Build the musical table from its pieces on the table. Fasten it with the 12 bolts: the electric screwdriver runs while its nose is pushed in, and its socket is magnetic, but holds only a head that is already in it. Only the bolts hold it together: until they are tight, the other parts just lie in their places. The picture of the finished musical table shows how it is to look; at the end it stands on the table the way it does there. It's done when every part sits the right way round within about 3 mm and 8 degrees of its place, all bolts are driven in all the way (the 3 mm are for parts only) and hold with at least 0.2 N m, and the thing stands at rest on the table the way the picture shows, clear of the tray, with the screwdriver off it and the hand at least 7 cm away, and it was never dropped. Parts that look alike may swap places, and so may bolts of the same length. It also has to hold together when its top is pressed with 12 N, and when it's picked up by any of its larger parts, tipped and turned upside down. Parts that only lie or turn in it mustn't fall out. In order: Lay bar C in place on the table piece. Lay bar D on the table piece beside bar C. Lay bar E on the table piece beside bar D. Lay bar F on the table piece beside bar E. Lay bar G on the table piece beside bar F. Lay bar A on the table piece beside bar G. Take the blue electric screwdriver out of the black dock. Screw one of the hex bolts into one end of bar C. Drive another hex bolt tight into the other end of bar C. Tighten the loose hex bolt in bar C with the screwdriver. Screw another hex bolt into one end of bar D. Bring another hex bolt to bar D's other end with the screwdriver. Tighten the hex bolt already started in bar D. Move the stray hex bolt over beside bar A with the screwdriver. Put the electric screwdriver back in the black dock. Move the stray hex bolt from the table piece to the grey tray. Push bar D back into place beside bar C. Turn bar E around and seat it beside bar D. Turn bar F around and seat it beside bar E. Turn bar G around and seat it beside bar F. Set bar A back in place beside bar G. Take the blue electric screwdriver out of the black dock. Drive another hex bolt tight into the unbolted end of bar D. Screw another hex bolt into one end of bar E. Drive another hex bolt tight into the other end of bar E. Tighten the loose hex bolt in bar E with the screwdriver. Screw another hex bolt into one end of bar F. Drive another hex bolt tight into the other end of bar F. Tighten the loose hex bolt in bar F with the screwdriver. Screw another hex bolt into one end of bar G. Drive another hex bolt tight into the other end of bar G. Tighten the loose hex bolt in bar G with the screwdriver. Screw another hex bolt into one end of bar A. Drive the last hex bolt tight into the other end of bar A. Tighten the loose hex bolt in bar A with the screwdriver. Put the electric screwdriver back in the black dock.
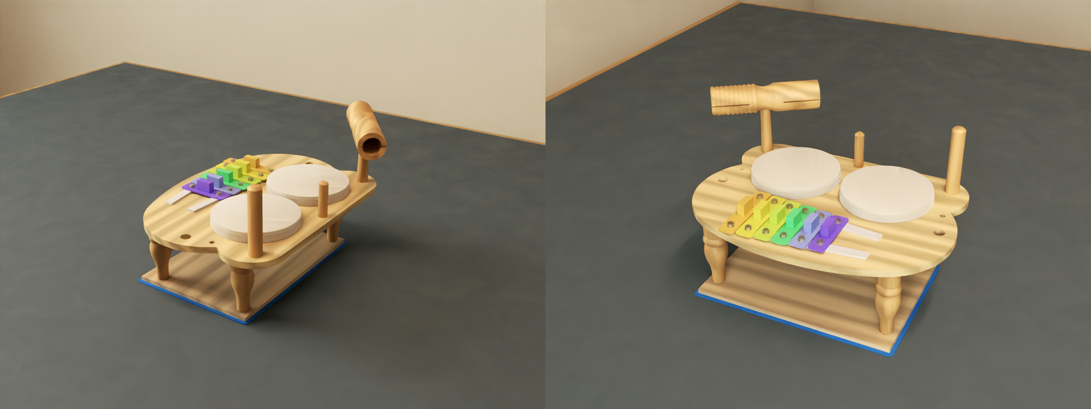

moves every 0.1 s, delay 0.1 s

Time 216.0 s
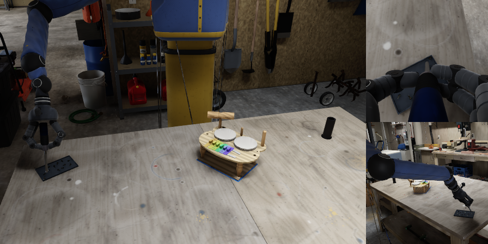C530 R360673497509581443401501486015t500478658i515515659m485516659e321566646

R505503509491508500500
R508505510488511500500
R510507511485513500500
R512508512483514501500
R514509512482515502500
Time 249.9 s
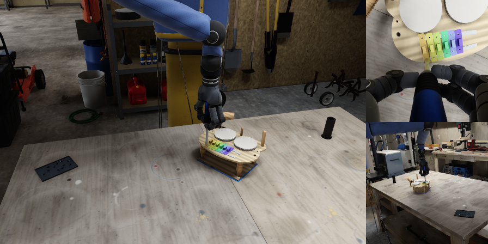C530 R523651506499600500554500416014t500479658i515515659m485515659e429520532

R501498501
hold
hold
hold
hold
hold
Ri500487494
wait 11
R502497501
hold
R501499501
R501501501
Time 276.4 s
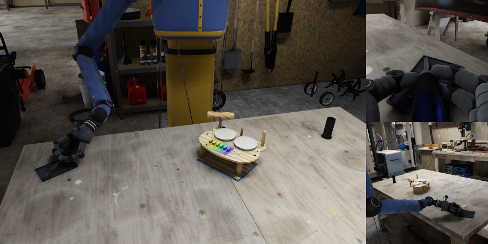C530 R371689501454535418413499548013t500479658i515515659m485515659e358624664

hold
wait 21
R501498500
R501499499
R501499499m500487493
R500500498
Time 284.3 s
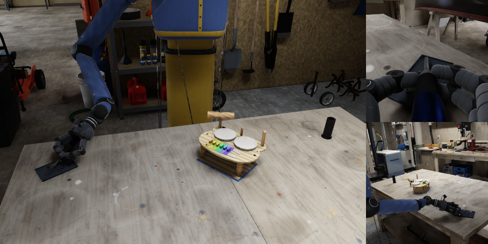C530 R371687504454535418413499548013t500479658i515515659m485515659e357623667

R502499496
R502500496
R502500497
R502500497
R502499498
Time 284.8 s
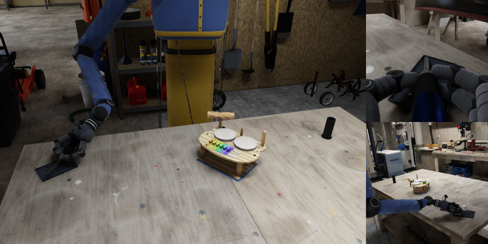C530 R371688502454535418413499549013t500479658i515515659m485515659e358624665

R502499500
R502499501
R501500501
hold
R500499500m500486491
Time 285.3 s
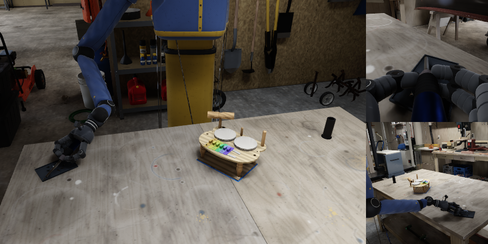C530 R372689501454535418413499548013t500479658i515515659m485515659e359625665

R500500500
R501500501
R501498501
hold
hold
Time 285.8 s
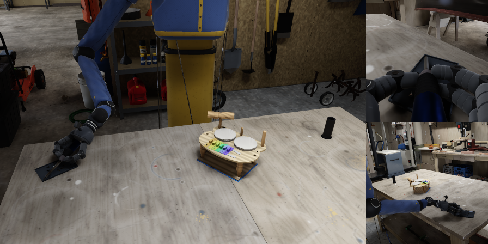C530 R371690501454535418413499548013t500479658i515515659m485515659e360625665

hold
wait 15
R500499499
R499499498
R500499497
R500499497
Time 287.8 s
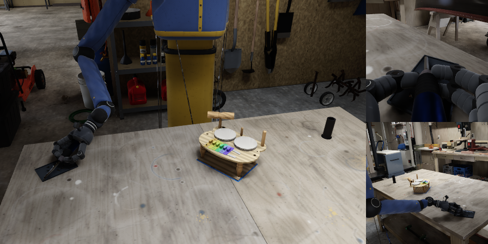C530 R371690500454535418413499548013t500479658i515515659m485515659e360626664

R499499497
R499499498
R500499498i500487495
R501499498
hold
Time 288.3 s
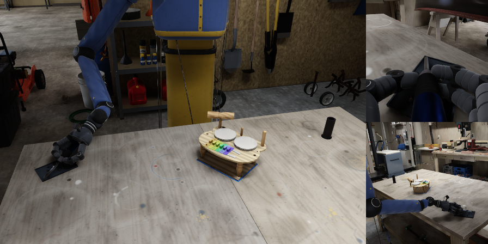C530 R371690499454535418413499549013t500479658i515515659m485515659e360626664

R502499498
R502499498
R501499498
R501499497
R500500497
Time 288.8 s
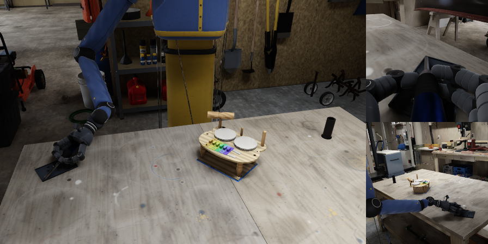C530 R371690499454535418413499549013t500479658i515515659m485515659e361626663

hold
R499499498
R498499497
hold
R499500498
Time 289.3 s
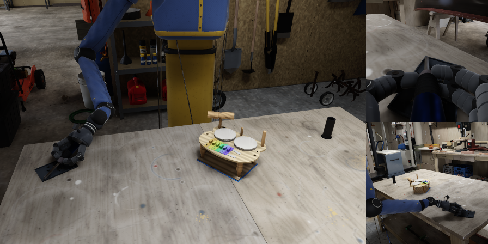C530 R371690498454535418413499549013t500479658i515515659m485515659e361627663

hold
hold
hold
hold
hold
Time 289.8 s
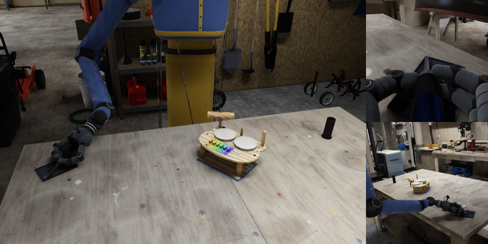C530 R371690498454534418413499549013t500479658i515515659m485515659e361627663

hold
hold
R500499498
R500499499
R500498500i500487494
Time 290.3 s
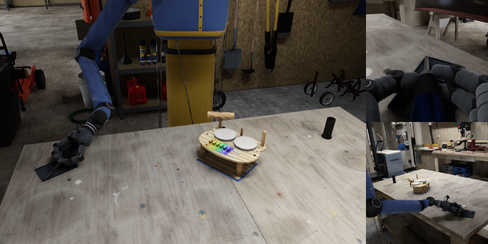C530 R371690498454534418413499549014t500479658i515515659m485515659e361627663

R501498501
R501497503
R501494509
R502491516e488491510
R502490516
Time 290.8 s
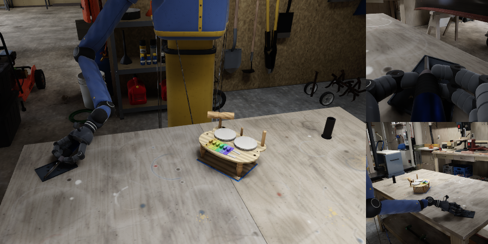C530 R371689501454535418413499549014t500479658i515515659m485515659e360626664

R502492512
R501495506
hold
hold
R501498501
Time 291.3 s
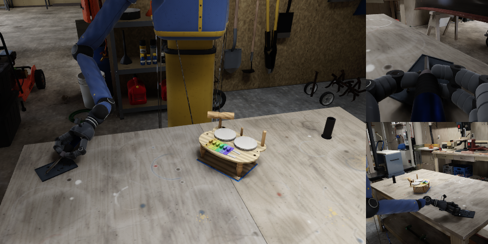C530 R371687505454535418412499548014t500479658i515515659m485515659e357624668

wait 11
Ri500486493
hold
hold
hold
hold
R502491501
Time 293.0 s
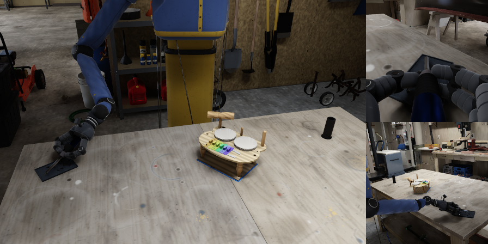C530 R371687505454535418413499548014t500479658i515515659m485515659e357624668

R502481502500499500500
R510473505502496499500
R522469508505492498500e475475506
R532470510507487498500
R539473512509483498500e463457505
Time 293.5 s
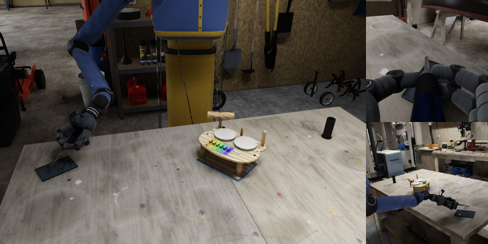C530 R380675507465541416408498538014t500479658i515515659m485515659e348614671

R542476511512480498500
R539479509513478498500
R536482507513477498500
R535483505514477499500e470453481
R534482503515476500500
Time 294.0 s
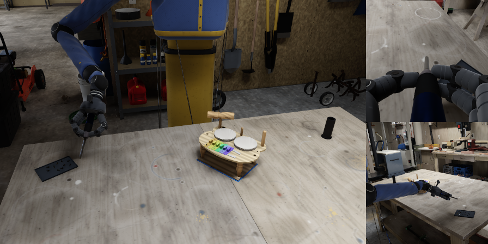C530 R402665511498560420400496500014t500479658i515515659m485515659e331592666

R532483502515476501500
R531484501514477502500
R529485498514478503500e503498464
R529487497513479504500
R530487497512481505500
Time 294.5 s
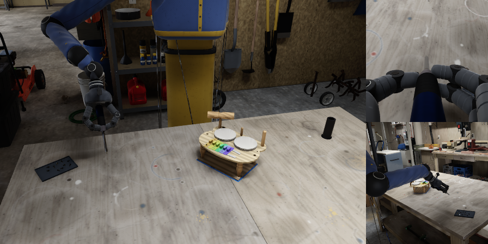C530 R419659511522577440409495459013t500479658i515515659m485515659e330587649

R530486495511481505500
R532487495511481506500
R534487494511480507500
R536487493511479509500
R538488494510479510500
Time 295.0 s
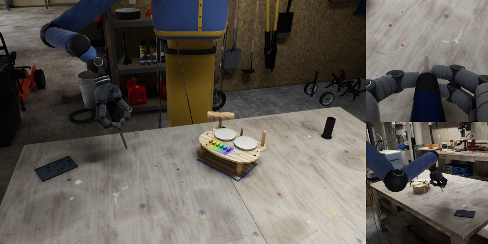C530 R434654509530588462427495431013t500479658i515515659m485515659e338590627

R540488494509480510500
R534489496507483508500e528488443
R529490496506486507500e517474451
R524491498505488506500e512466455
R524491498504489506500e512464458
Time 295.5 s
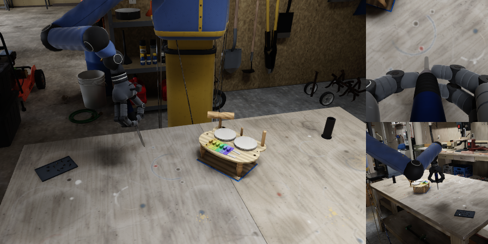C530 R453649507524596484455496411013t500479658i515515659m485515659e354581591

R527492499503488507500e516463458
R530491499503487507500e521462456
R530492500503487507500e524463457
R534491501503486507500e529462456
R540489502503485508500m500487492e538459454
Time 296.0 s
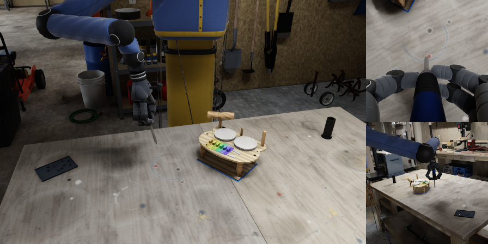C530 R467647507516598493476496403013t500479658i515515659m485515659e362565573

R544489505502484509500e547457453
R549489507501482510500e555456453
R551491508501481510500e561457456
R552490509500481510500e566451459
R551491510499481509500e569445465
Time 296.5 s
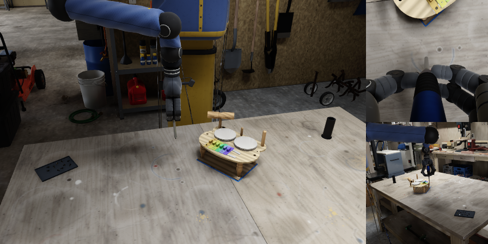C530 R492643509499600498510498401013t500479658i515515659m485514659e389542547

R550491511499482505500e564445474
R551491511500482501500e559445482
R549493510501483500500e552461488
R547493507501484499500e544481492
R542498507501487499500
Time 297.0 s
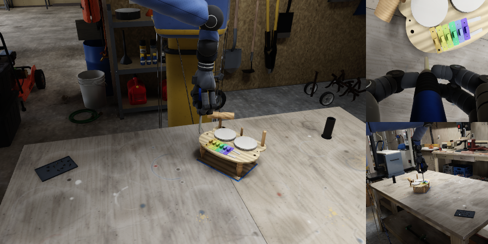C530 R519640514493600495543499410013t500479658i515515659m485514659e425513533

R534500505500491499500
R522509505500495499500
R511512503
R504507502499499499500
hold
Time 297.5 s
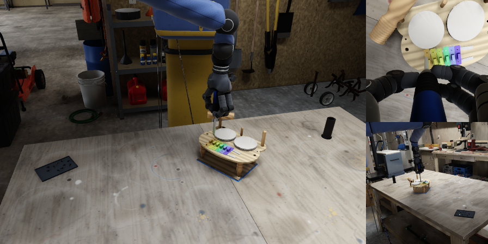C530 R532644516495600495554499416013t500479658i515515659m485514659e438516531

R501498501500500500500
hold
Rm500487493
hold
hold
Ri500486492
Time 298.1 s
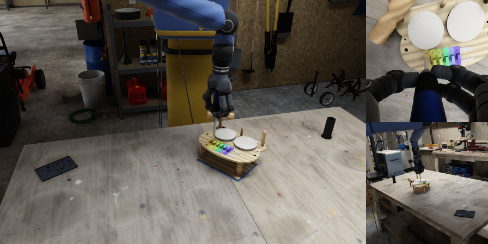C530 R532644516495600495554499416013t500479658i515515659m485514659e438516531

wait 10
R502500502
R502502502
R502503503
R502503503
R502502503
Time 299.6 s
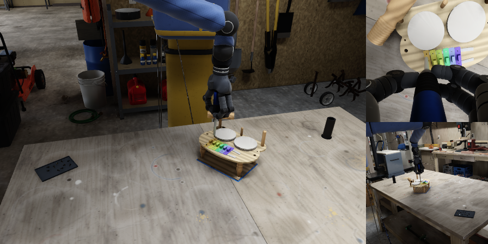C530 R532645516495600495554499416013t500479658i515515659m485514659e439517531

R502502502
R501503501
R500504501
R500503501
R501502501
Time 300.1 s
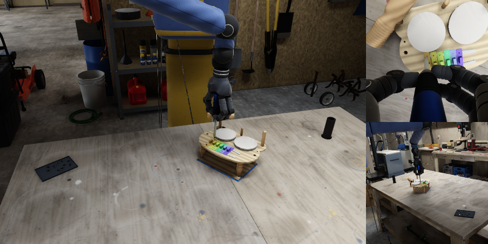C530 R532648517495600495554499416013t500479658i515515659m485514659e439519531

R501501501
Rm500488493
R501499501
R502499501
R502500501
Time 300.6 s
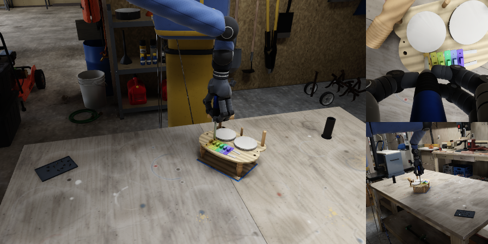C530 R532649517495600495554499416013t500479658i515515659m485514659e439520531

R501500501
R501498501
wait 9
Rm500488494
hold
hold
hold
hold
hold
hold
hold
R501499501
R502499501
R502500502
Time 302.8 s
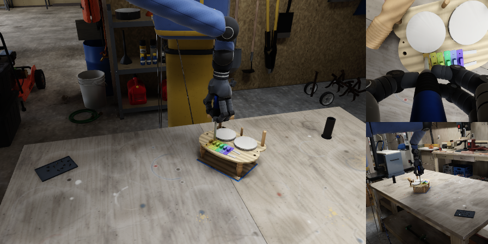C530 R533650517495600495554499416013t500479658i515515659m485514659e439520531

hold
R501498502
R500498502i500485492
hold
R500499501
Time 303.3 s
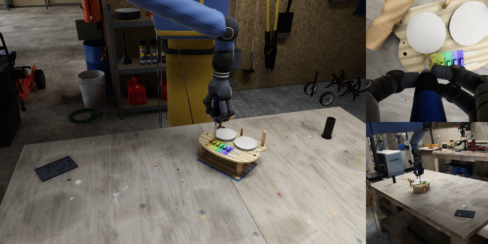C530 R533650517495600495554499416013t500479658i515515659m485514659e439520531

R500499500
hold
R501500500
hold
R502499501
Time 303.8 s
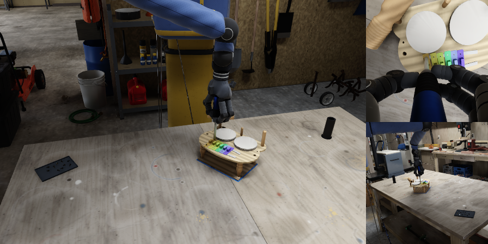C530 R533651517495600495554499416013t500479658i515515659m485514659e439521531

hold
R501499502
hold
hold
hold
Re483560506
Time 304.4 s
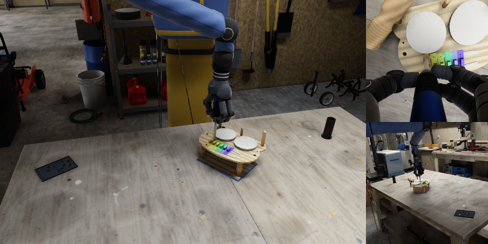C530 R533651517495600495554499416013t500479658i515515659m485514659e440521531

hold
hold
Ri500485491
hold
R502499501
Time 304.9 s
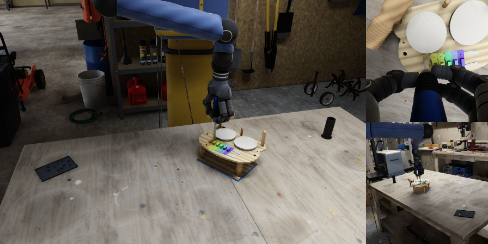C530 R532651517495600495554499416013t500479658i515515659m485514659e435535533

hold
hold
hold
hold
hold
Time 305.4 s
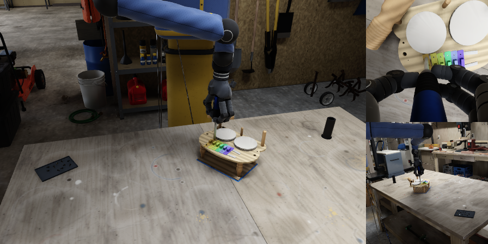C530 R533651517495600495554499416013t500479658i515515659m485514659e435535533

hold
hold
Re502496499
R502498501e504491498
Re505489498
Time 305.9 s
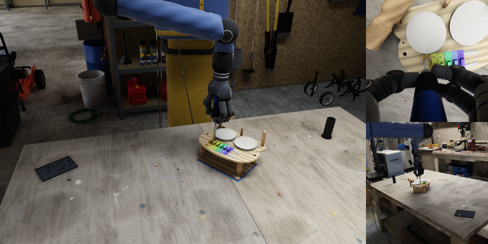C530 R533651517495600495554499416013t500479658i515515659m485514659e435534533

R501500500e504490499
R501501500e504490499
R501503500m500489494e504492499
R501504501e504493499
R501504501e505493499
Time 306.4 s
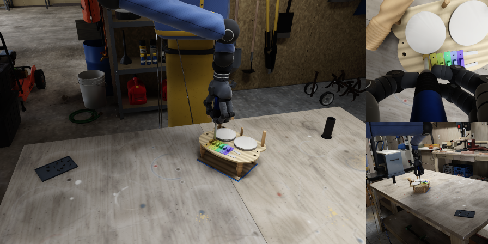C530 R533651517495600495554499416013t500479658i515515659m485514659e438528532

hold
R501502502
hold
R500502502
R499502502
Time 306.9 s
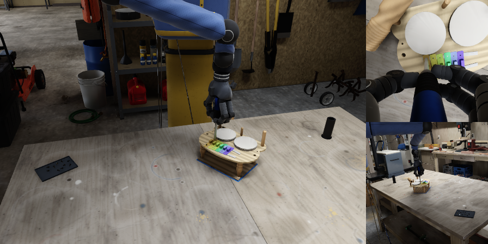C530 R533652517495600495554498416013t500479658i515515659m485514659e439525531

hold
R499502502
R499502501
hold
R500502500m500489495
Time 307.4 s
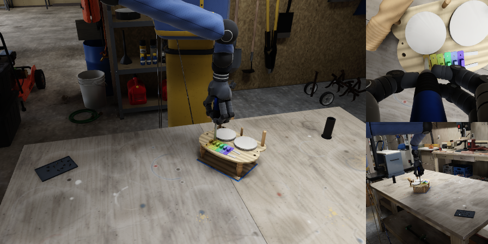C530 R533652517496600495554498416013t500479658i515515659m485514659e438526532

R501502501
hold
R500501502
hold
hold
